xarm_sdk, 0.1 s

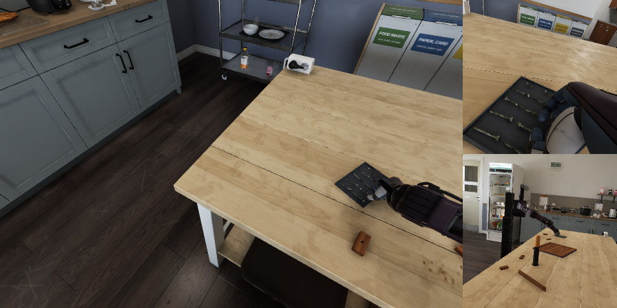R 565 -252 780, 28 34 -90, 79 -61 2, 5, tips 15 27 90, 15 52 92, 5 37 62, -8 34 55, -18 33 50. Base. Head 16 47. Camera 127 20 1303, 65 19 -73, 28 -96 0
arm.set_servo_cartesian([564.7, -252.1, 780.3, 178.8, -25.9, 53.1])
arm.set_gripper_position(48)
arm.move_thumb(14.5, 26.9, 90.4)
arm.move_index(15.1, 51.5, 91.8)
arm.move_middle(5.4, 36.7, 62.1)
arm.move_ring(-8.0, 34.0, 55.3)
arm.move_little(-18.0, 32.8, 49.7)
base.move(0.0, 0.0, 0.0)
head.move(16.4, 47.0)

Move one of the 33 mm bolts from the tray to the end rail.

arm.set_servo_cartesian([565.7, -251.3, 778.9, 178.7, -25.8, 53.2])
arm.set_gripper_position(46)
arm.move_thumb(14.6, 27.0, 90.4)
arm.move_index(15.7, 51.7, 91.8)
arm.move_middle(5.4, 36.6, 62.2)
arm.move_ring(-8.1, 33.4, 54.9)
arm.move_little(-17.7, 32.9, 49.0)
base.move(0.0, 0.1, 0.0)
